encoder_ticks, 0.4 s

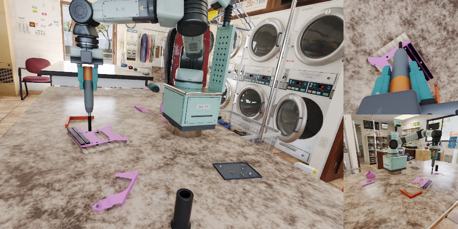R joints -64 69 -84 95 -110 -83 67, 484 137 254, -1 1 -100, 99 -10 -1, 30. Camera 500 835 371, -42 -86 -28, -91 41 10
1323,2837,1091,3130,796,1101,2810,30

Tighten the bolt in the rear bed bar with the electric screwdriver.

1471,2853,1106,3089,807,1100,2802,0
